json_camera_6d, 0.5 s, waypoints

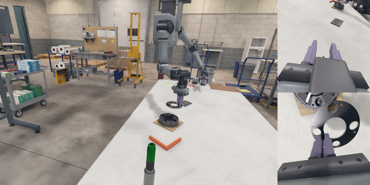R 297 78 1103, -3 94 35, -75 -25 61, 7. L 684 -91 1623, -41 55 -73, -91 -17 39, 37. Base. Camera 549, 4 -94 -34
{"right": {"position": [0.297, 0.078, 1.103], "rotation": [-0.664, 0.239, -0.708, -0.747, -0.254, 0.615], "gripper": 0.007}, "left": {"position": [0.684, -0.091, 1.623], "rotation": [-0.086, -0.821, -0.565, -0.907, -0.171, 0.386], "gripper": 0.037}, "base": [0.000, 0.000, 0.000]}

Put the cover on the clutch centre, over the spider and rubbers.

{"right": {"position": [0.249, 0.111, 1.012], "rotation": [-0.673, 0.231, -0.703, -0.739, -0.261, 0.622], "gripper": 0.000}, "left": {"position": [0.683, -0.091, 1.622], "rotation": [-0.086, -0.820, -0.565, -0.906, -0.172, 0.387], "gripper": 0.037}, "base": [0.000, 0.000, 0.000]}
